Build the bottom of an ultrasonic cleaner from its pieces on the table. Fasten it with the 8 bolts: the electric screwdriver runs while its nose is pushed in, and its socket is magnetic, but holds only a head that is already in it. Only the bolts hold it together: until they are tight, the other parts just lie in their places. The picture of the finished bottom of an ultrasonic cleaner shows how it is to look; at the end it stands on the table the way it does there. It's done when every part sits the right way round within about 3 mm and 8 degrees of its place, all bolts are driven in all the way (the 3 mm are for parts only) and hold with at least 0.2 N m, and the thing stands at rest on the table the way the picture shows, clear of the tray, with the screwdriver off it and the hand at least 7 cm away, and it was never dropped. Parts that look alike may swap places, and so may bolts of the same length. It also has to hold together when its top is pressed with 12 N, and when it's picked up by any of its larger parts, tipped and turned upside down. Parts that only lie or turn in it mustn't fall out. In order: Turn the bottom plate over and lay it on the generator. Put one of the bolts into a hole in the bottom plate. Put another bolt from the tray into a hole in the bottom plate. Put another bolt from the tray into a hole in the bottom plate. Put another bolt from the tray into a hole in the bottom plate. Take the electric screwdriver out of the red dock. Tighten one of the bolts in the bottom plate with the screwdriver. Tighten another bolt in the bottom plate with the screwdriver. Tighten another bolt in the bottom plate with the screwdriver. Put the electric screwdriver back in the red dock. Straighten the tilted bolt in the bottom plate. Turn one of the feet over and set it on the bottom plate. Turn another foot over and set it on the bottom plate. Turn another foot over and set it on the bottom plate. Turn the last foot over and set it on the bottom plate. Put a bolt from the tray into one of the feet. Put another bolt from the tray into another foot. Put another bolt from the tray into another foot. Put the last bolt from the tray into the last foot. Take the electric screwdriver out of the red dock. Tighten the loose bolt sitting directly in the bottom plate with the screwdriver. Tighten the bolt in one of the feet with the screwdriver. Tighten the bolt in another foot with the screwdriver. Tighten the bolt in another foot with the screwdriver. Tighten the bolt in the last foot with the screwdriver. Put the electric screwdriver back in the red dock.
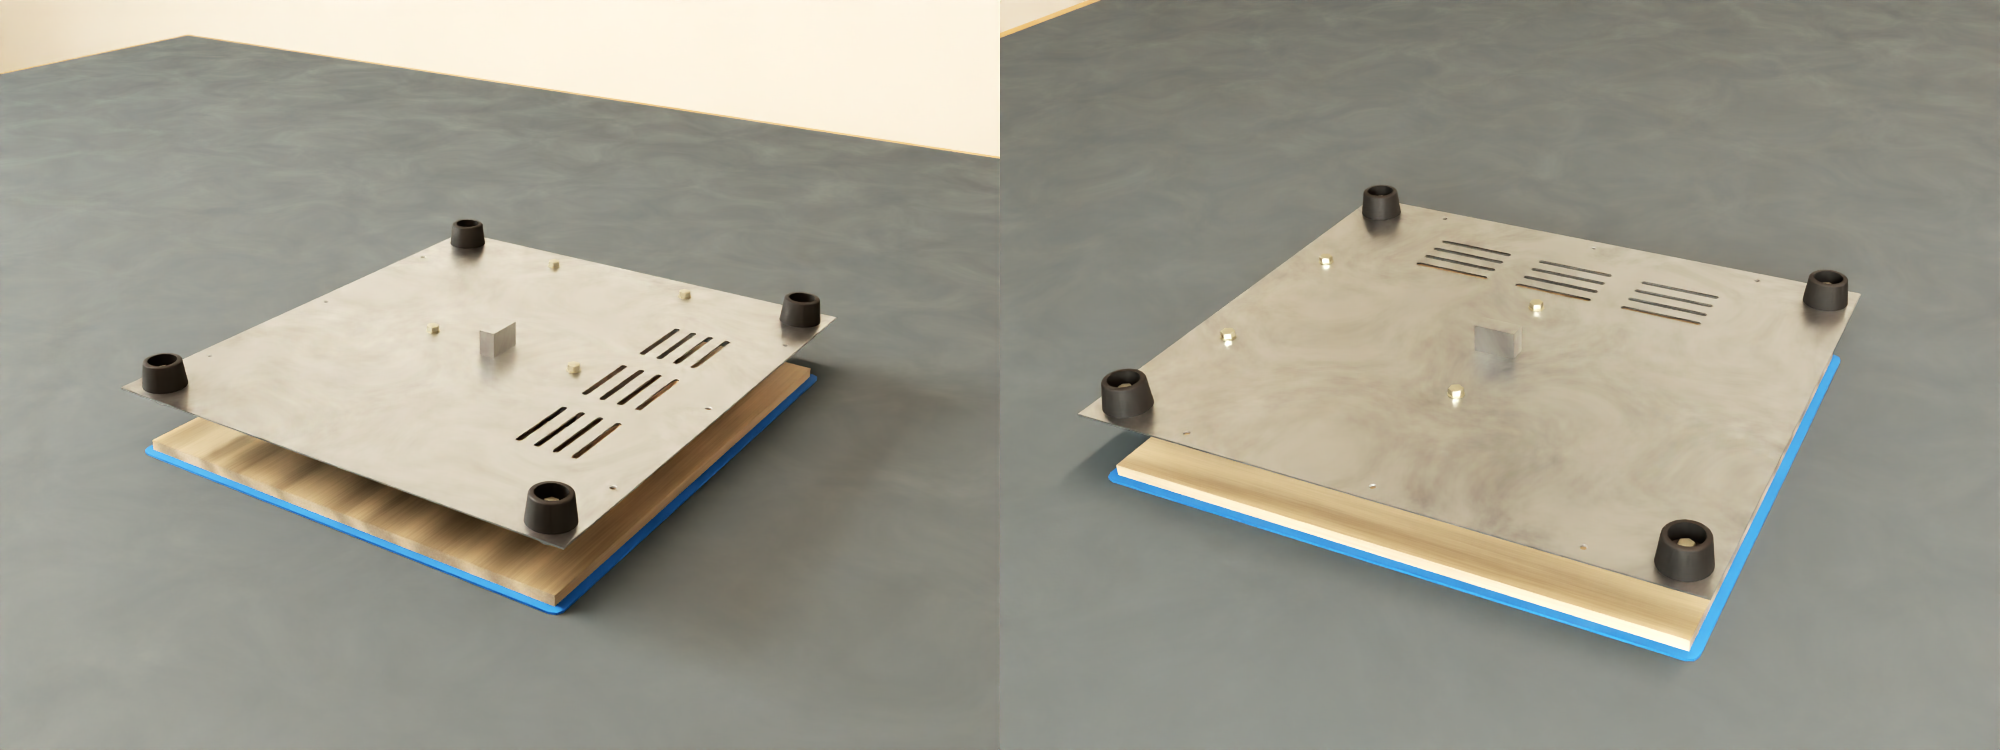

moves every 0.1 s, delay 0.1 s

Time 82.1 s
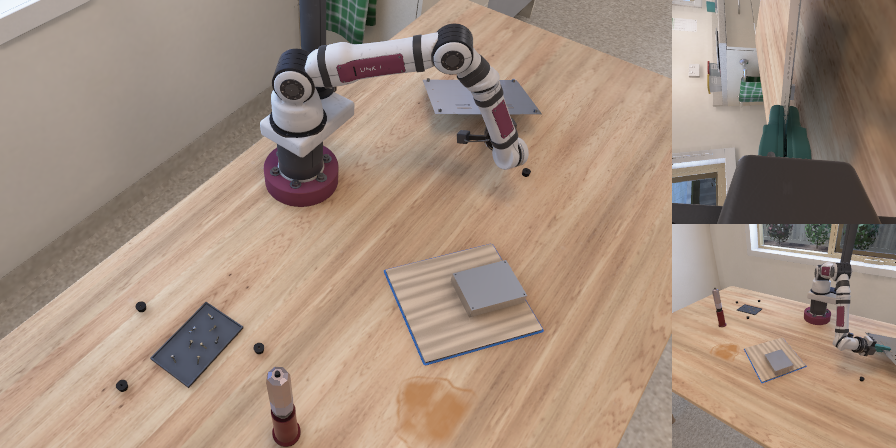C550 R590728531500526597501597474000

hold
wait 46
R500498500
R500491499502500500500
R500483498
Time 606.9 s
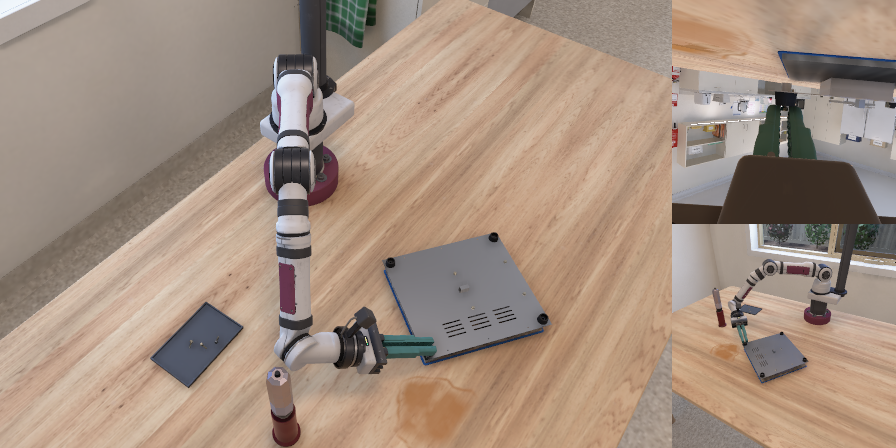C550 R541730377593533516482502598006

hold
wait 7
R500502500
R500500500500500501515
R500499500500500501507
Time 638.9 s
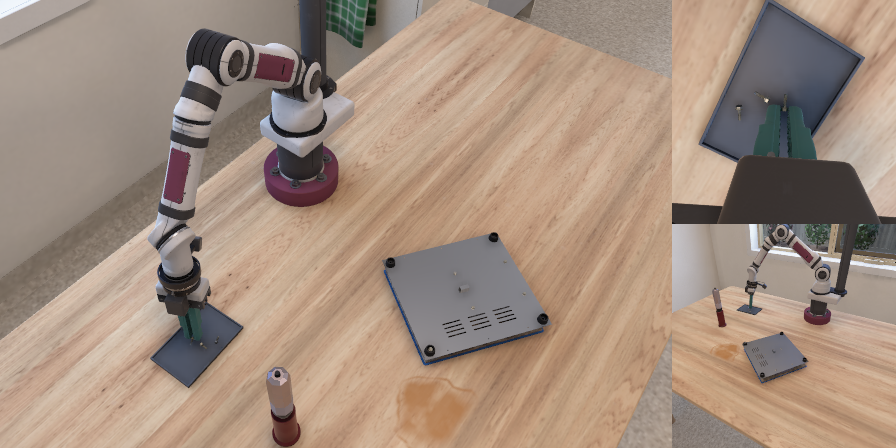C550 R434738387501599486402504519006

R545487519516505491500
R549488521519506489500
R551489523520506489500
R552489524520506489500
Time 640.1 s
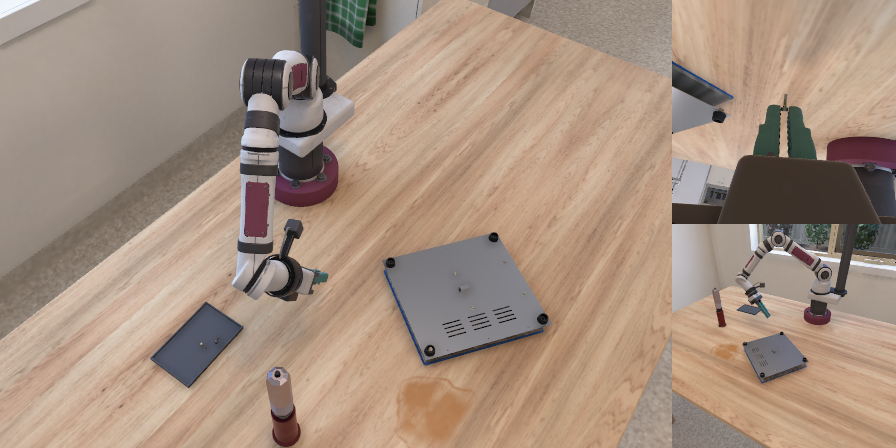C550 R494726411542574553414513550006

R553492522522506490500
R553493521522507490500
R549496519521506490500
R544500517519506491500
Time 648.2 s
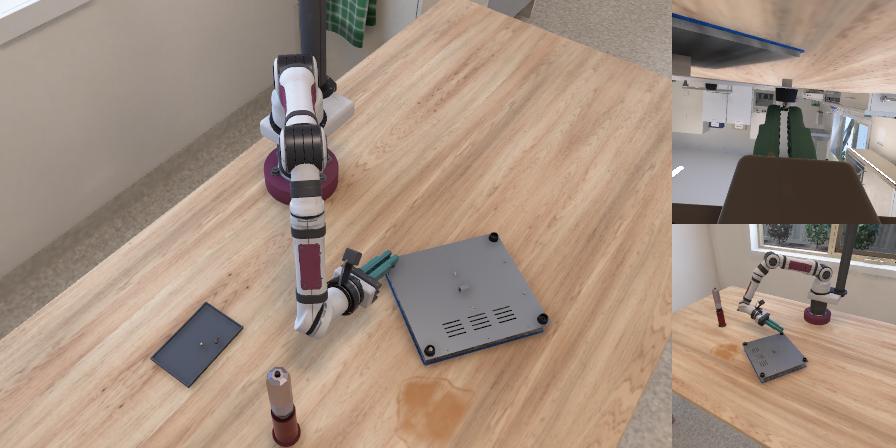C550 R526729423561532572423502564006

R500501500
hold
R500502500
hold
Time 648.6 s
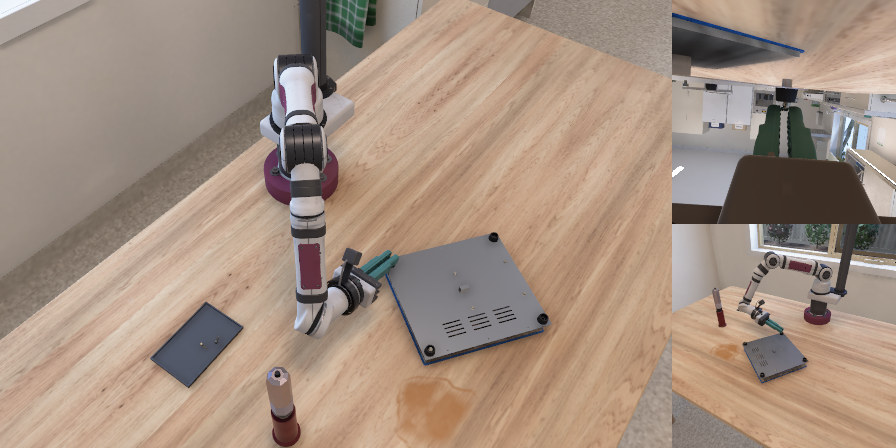C550 R526729423561533572423502564006

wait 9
R500501500
hold
R500502500
hold
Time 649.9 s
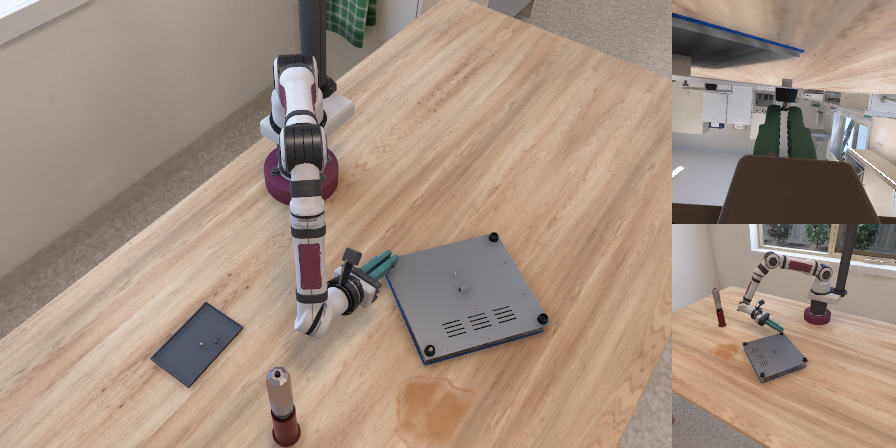C550 R526729423561533572423502564006

hold
hold
hold
R500501500
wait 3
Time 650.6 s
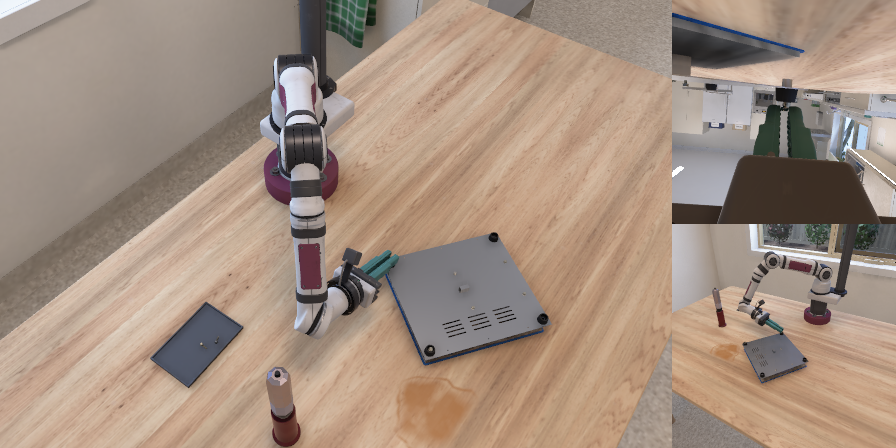C550 R526729423561533572423502564006

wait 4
R499500500
hold
R499501500
R500502500
hold
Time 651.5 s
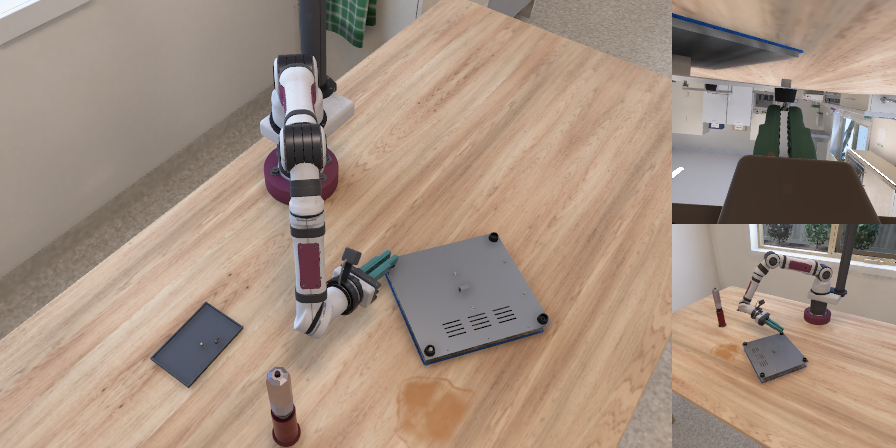C550 R526729423561533572423502564006

R500503500
R500502500
hold
hold
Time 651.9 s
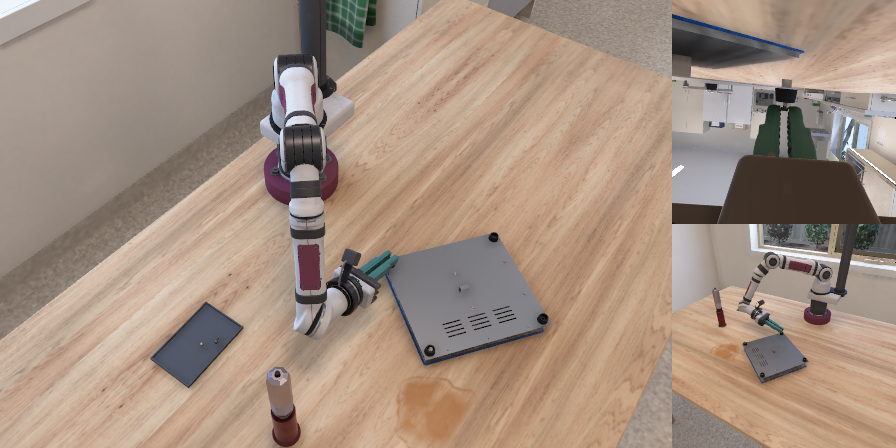C550 R526730423561533572423502564006

R500501501
hold
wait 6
R500502500
hold
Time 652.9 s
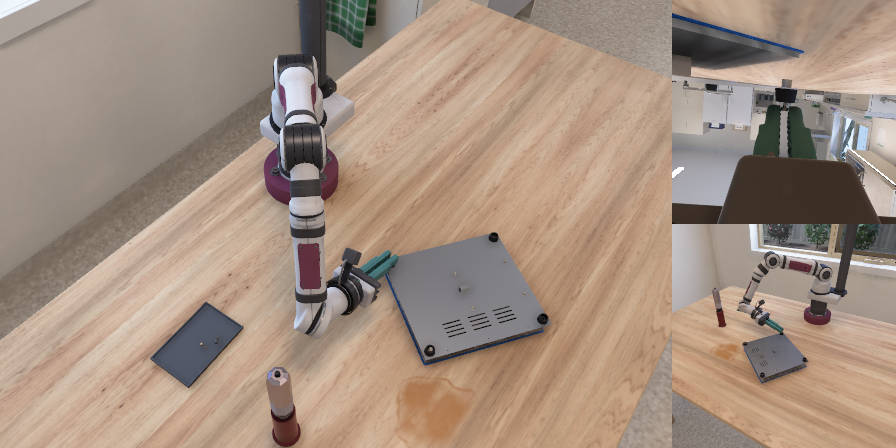C550 R526730423561533572423502564006

R500503500
hold
R499502501
hold
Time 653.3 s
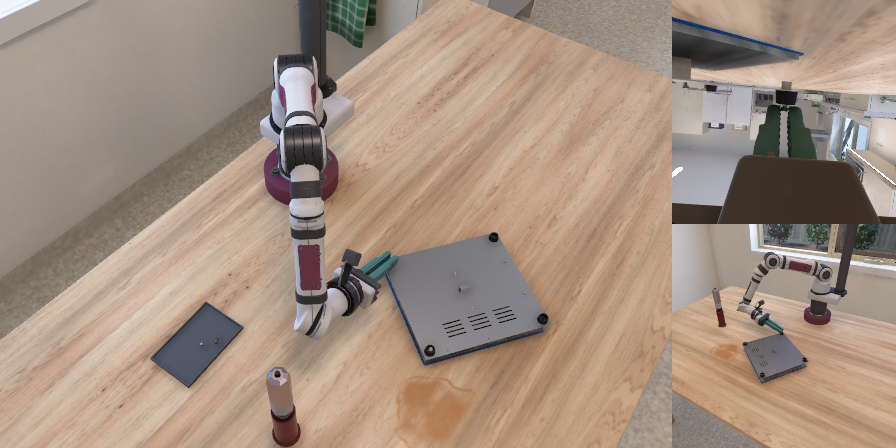C550 R526730423561533572423502564006

R500500500
R500501500
R500501500
R500501500
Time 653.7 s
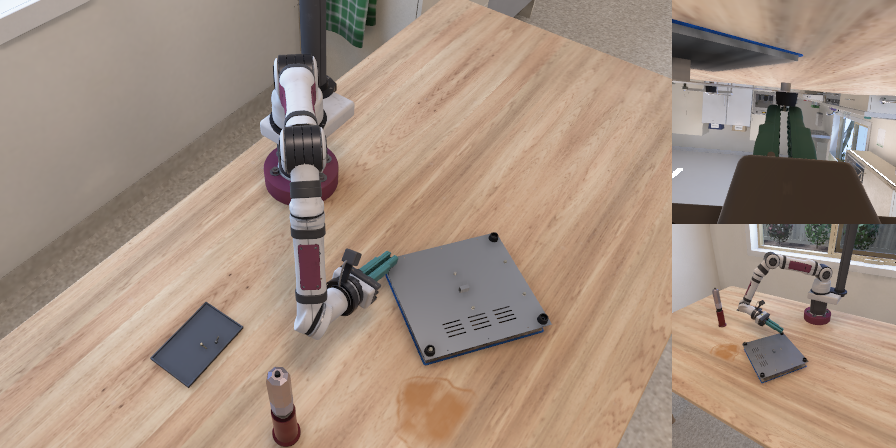C550 R526730423561533572423502564006

hold
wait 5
R500499500
R500499500500500500514
R500499500500500500507
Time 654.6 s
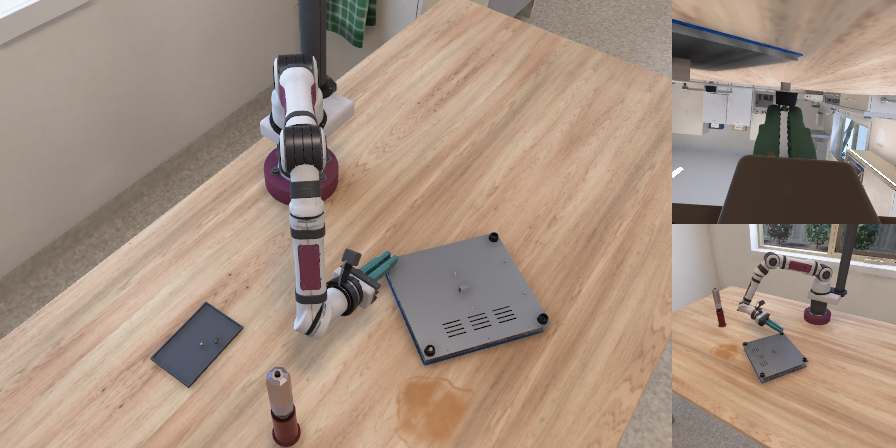C550 R526730423561533572423502564006

R500500500
hold
hold
hold
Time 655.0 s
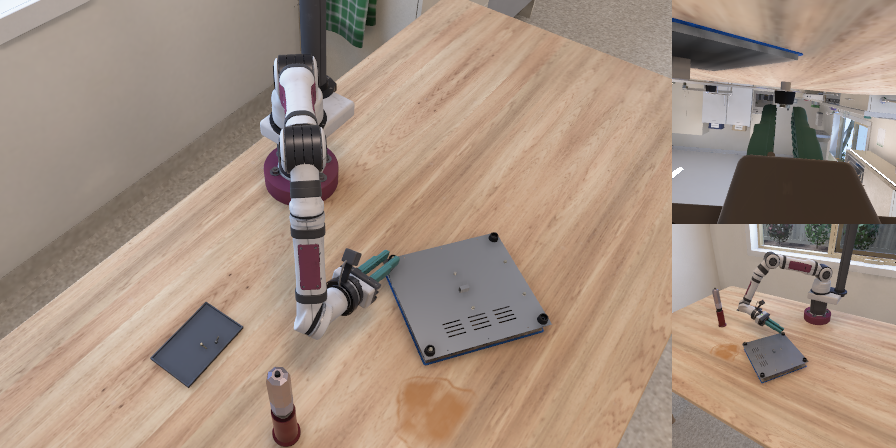C550 R526730423561533572423502564013

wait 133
R500500500500500500516
hold
hold
hold
hold
hold
hold
hold
R502501502
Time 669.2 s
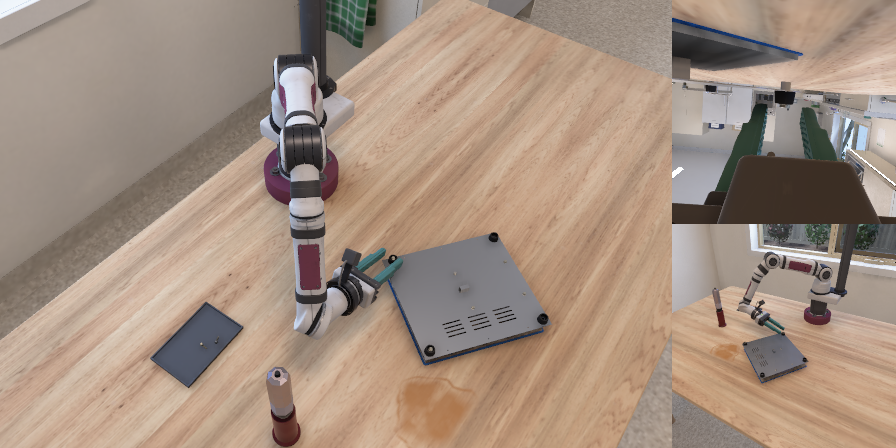C550 R526730423561533572423502564029

R505503506
R505505507
R503506504
R501506502
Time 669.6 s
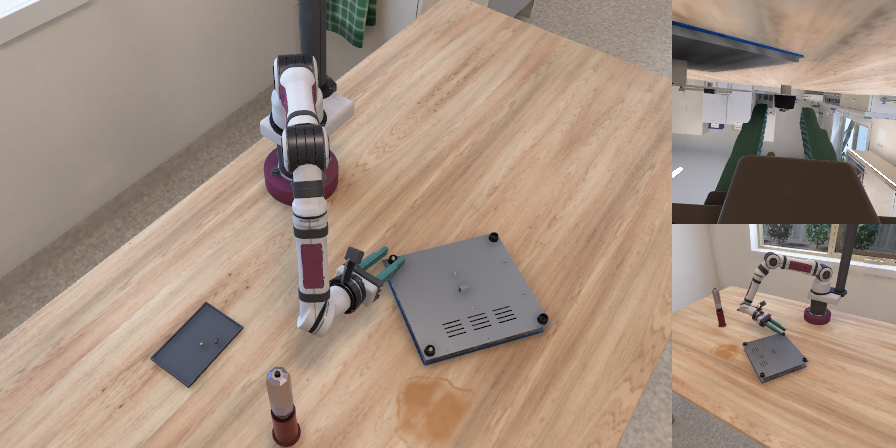C550 R527731425561533572423502564029

hold
R500501500
hold
R500500500500500500471
hold
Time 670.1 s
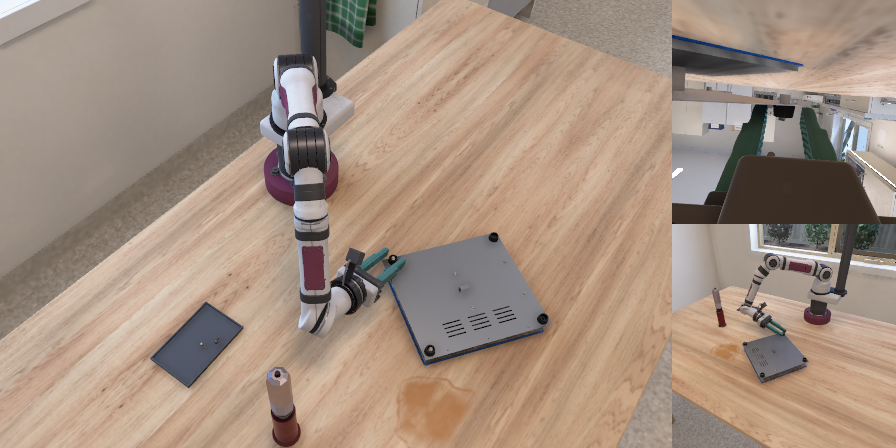C550 R527733425561533572423502564029

hold
hold
hold
hold
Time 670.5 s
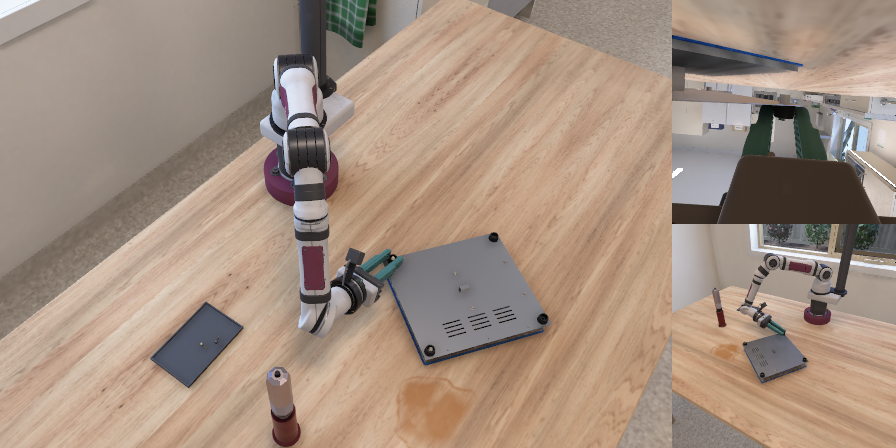C550 R527733425561533572423502564018

hold
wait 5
R499500499
R497500495
R496499493
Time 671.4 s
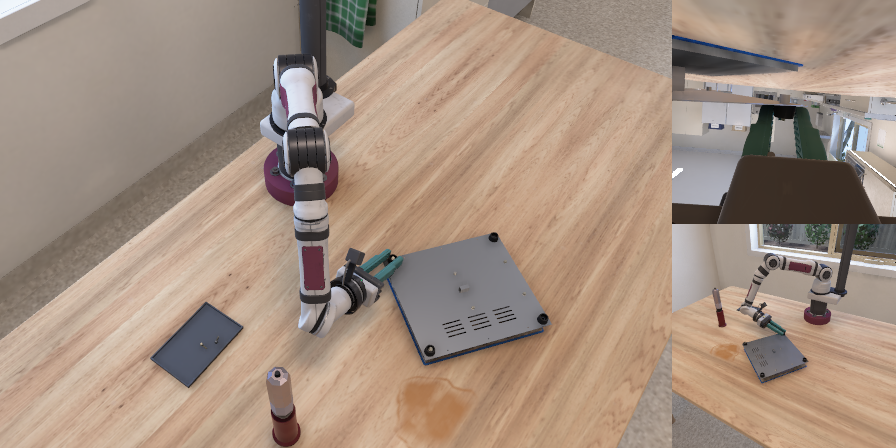C550 R527733425561533572423502564018

R498499495
hold
R501500500
R501500501
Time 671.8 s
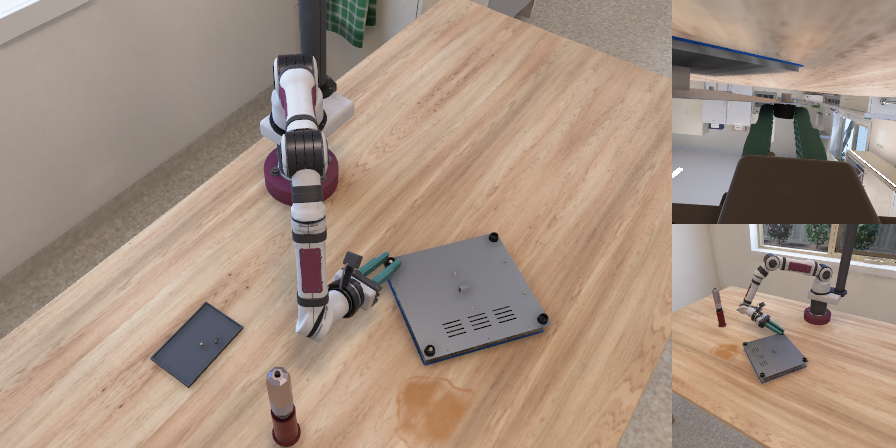C550 R526733424561533572423502564018

R500500502
R499500501
hold
R499500499
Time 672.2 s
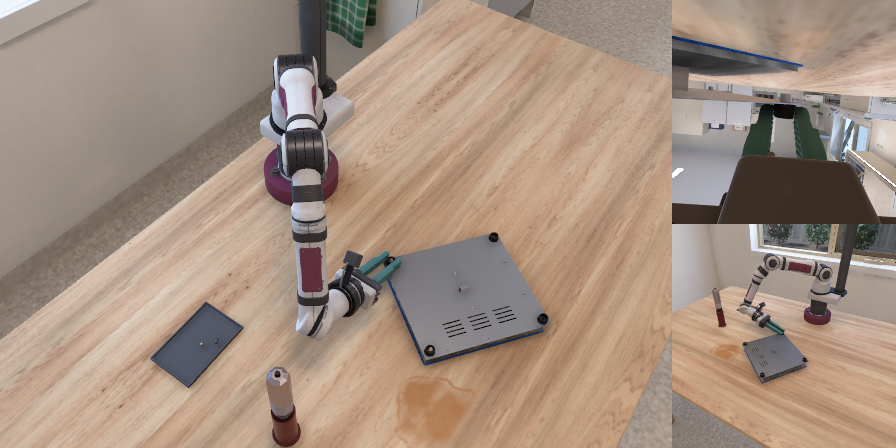C550 R526733424561533572423502564018

R499500498
R500500498
hold
R501500501
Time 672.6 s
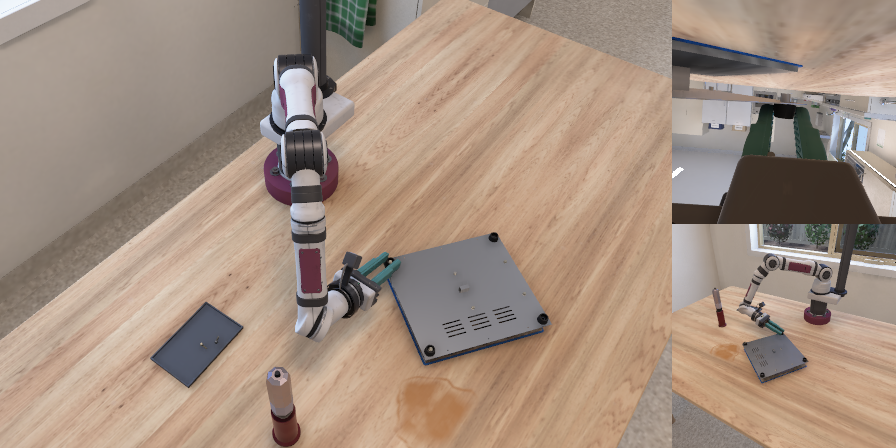C550 R526733423561533572423502564018

hold
R500500500500500500514
R500500500500500500511
hold
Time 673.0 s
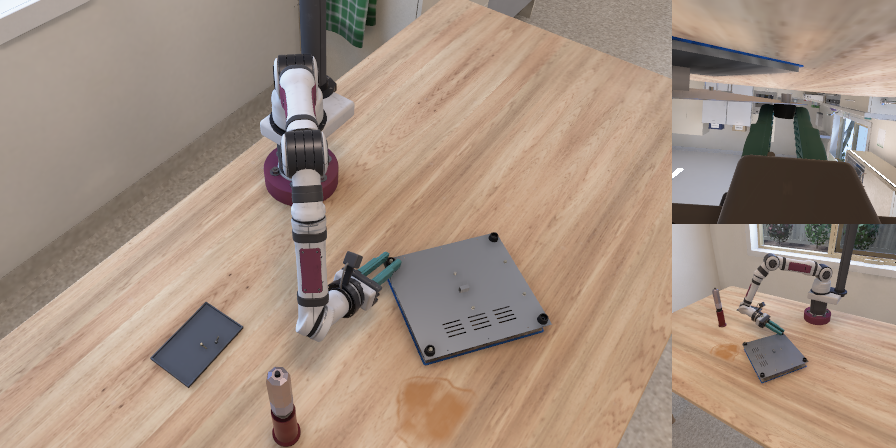C550 R526733424561533572423502564019

hold
hold
hold
hold
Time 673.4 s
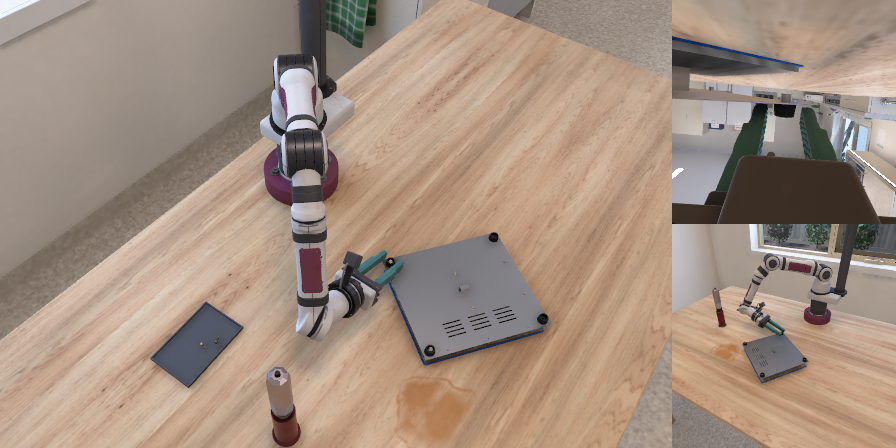C550 R526733424561533572423502564029

hold
hold
hold
hold
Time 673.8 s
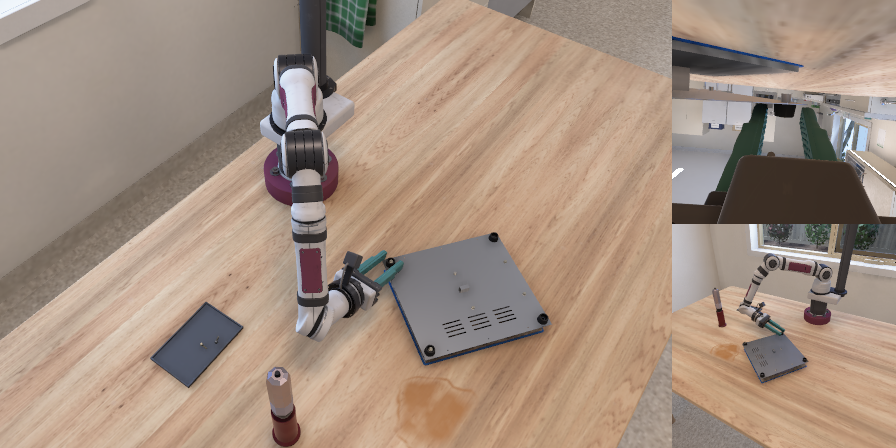C550 R526733424561533572423502564029

hold
hold
hold
hold
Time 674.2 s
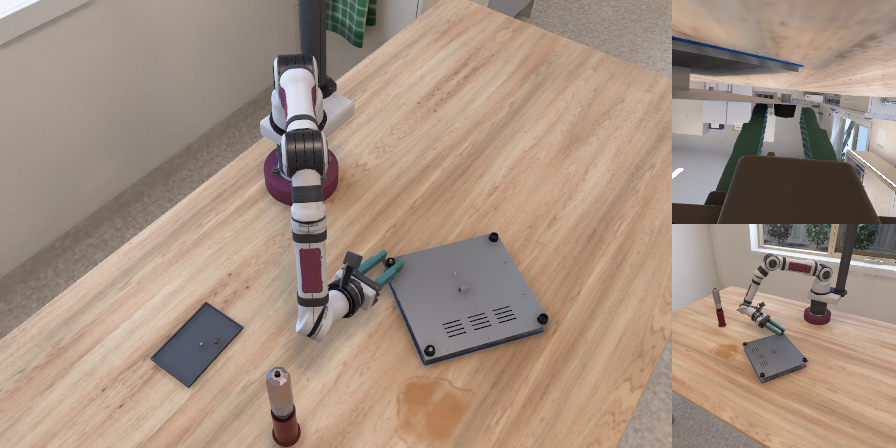C550 R526733424561533572423502564029

hold
hold
hold
hold
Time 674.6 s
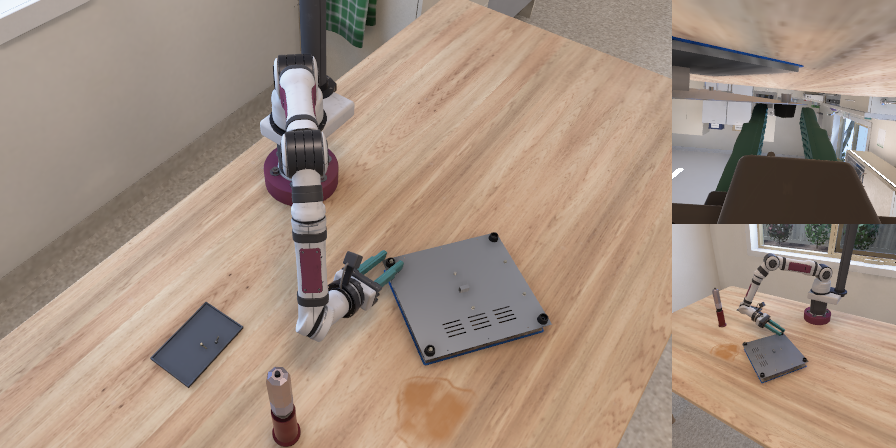C550 R526733424561533572423502564029

hold
hold
hold
hold
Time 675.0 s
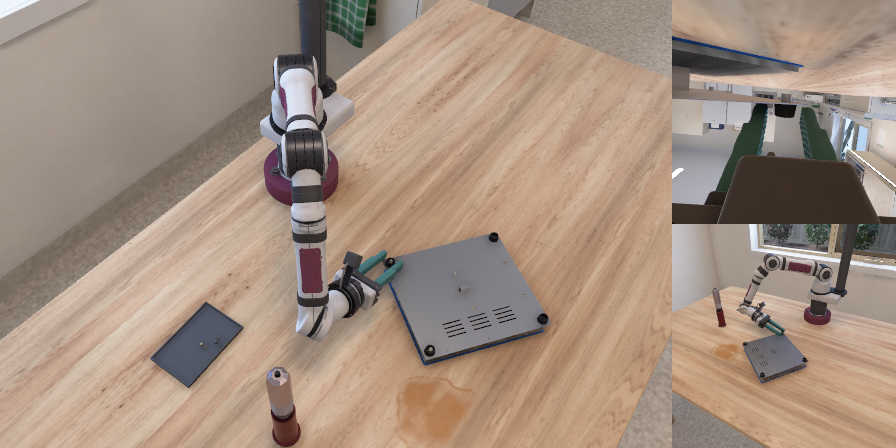C550 R526733424561533572423502564029

hold
hold
hold
hold
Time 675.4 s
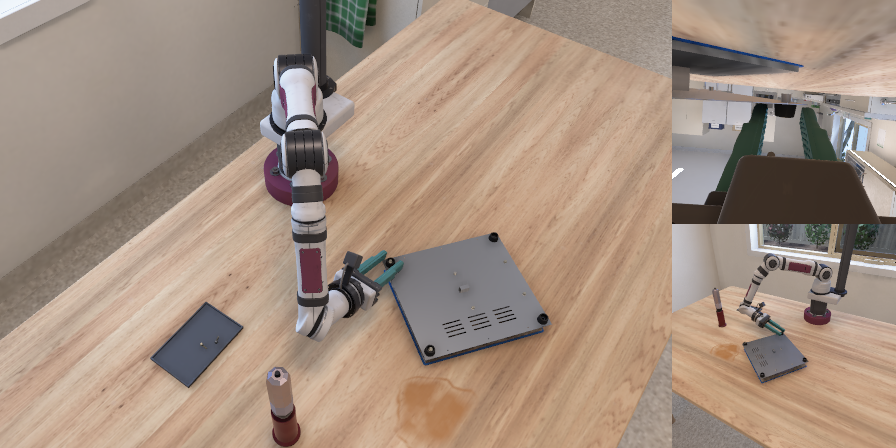C550 R526733424561533572423502564029

hold
hold
hold
hold
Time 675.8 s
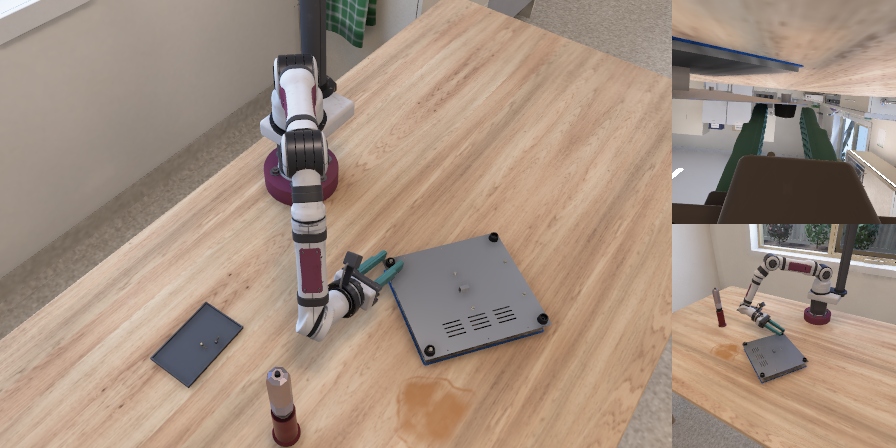C550 R526733424561533572423502564029

hold
hold
hold
hold
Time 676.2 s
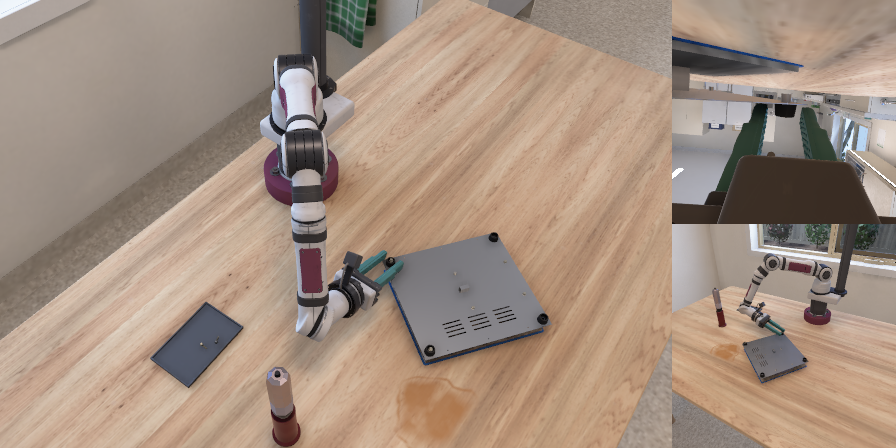C550 R526733424561533572423502564029

hold
hold
hold
hold
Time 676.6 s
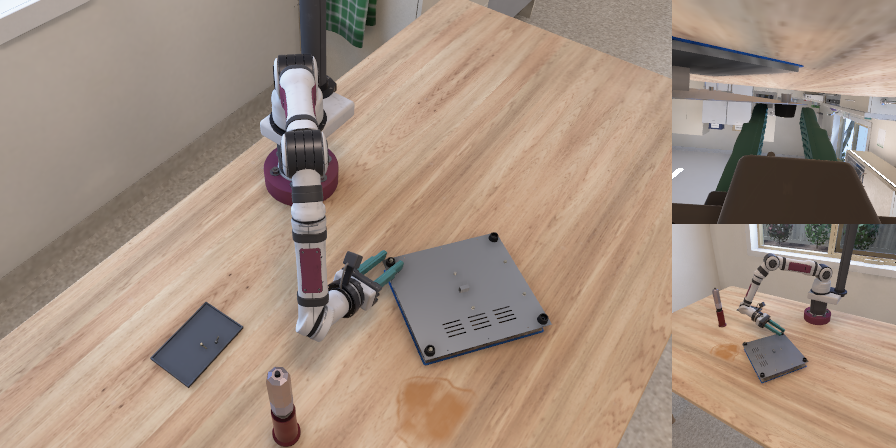C550 R526733424561533572423502564029

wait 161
R499498500499500500500
R496492498497499500500
R491488496494496499484
R481492493489492498500
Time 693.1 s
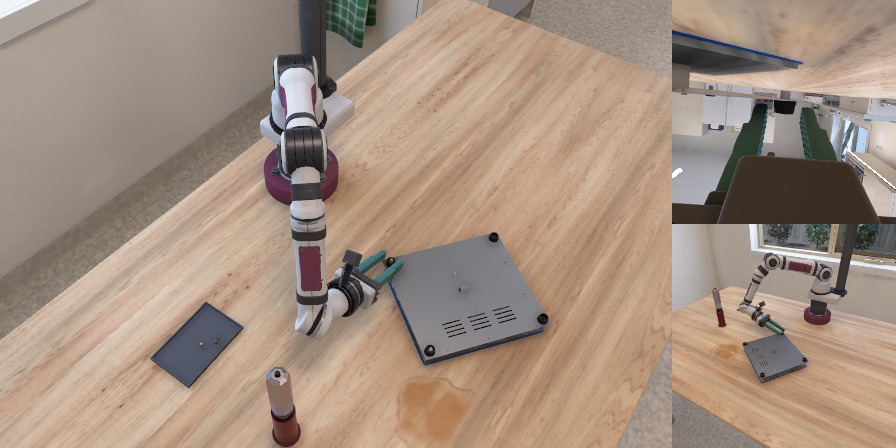C550 R526731423561534572423503564029

R471497489483488497500
R464500485479485497500
R460500483477483497500
R458501482477483498500
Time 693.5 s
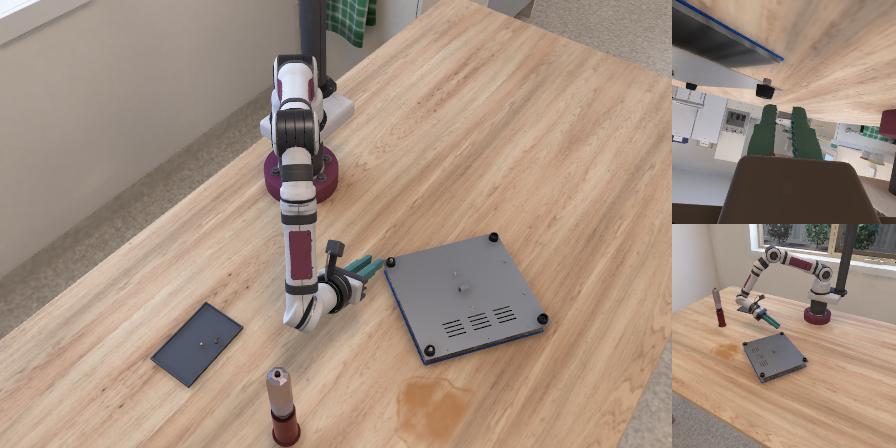C550 R515729419552548571415519549013

R456501480478483498500
R455502479478482498500
R454502478478481498500
R454502478478481498500
